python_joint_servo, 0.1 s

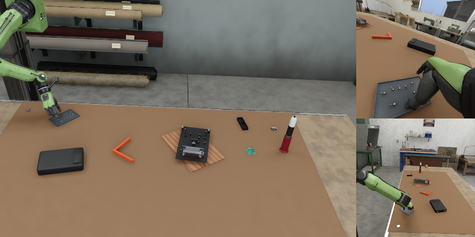R joints -42 65 112 -60 133, 326 -497 802, 34 3 -94, 23 -97 5, 57, tips 16 -1 124, 15 99 125, 6 44 74, -10 40 66. Torso joints 717. Base. Camera 1016 -2000 1953, 0 80 -60, 100 4 4
arm.servo_j([-0.732, 1.134, 1.957, -1.048, 2.317])
arm.gripper.move(0.057)
arm.move_thumb(0.016, -0.001, 0.124)
arm.move_index(0.015, 0.099, 0.125)
arm.move_middle(0.006, 0.044, 0.074)
arm.move_ring(-0.010, 0.040, 0.066)
torso.move(0.717)
base.move(0.000, 0.000, 0.000)

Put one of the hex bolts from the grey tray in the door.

arm.servo_j([-0.712, 1.106, 1.928, -1.013, 2.268])
arm.gripper.move(0.040)
arm.move_thumb(0.015, 0.012, 0.113)
arm.move_index(0.015, 0.087, 0.120)
